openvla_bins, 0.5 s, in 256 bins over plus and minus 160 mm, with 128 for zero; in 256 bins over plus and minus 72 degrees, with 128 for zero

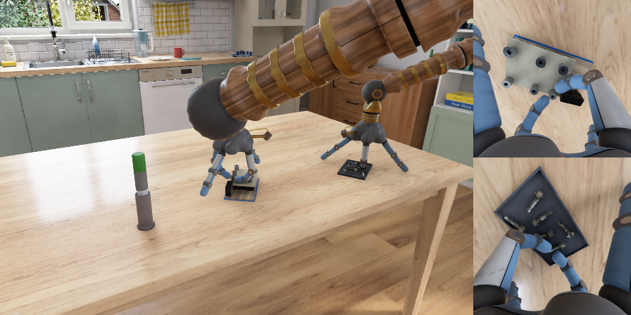R 474 34 1298, -1 93 38, 36 -35 86, 11, tips 0 -15 162, 146 0 157, -1 15 162, -144 0 160. L -11 72 1112, -1 93 38, 82 22 -53, 24, tips 0 21 163, 146 0 157, 0 -22 163, -145 0 158. Base. Camera 524, 0 -93 -38

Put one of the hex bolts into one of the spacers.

128 128 128 128 128 128 0 128 132 128 128 128 128 128 124 128 128 128 128 128 128 128 128 128 128 31 128 128 128 128 128 128 128 128 128 128 128 128 128 128 128
